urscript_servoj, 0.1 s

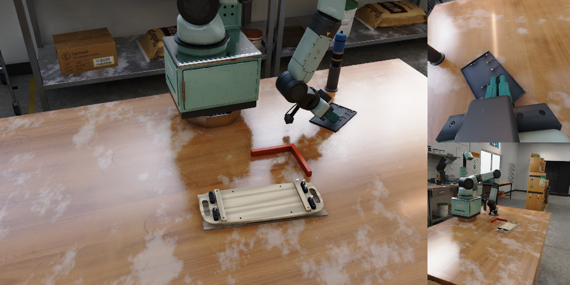R joints -62 69 -12 131 -37 -72 -3, 175 355 782, -6 76 -64, 100 7 -1, 6. Camera 1178 -361 1541, -77 24 -59, 30 95 0
servoj([-1.0813, 1.2028, -0.2090, 2.2827, -0.6420, -1.2575, -0.0466])
rq_move(238)

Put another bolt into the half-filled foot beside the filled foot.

servoj([-1.0804, 1.1937, -0.2105, 2.2882, -0.6457, -1.2546, -0.0450])
rq_move(245)
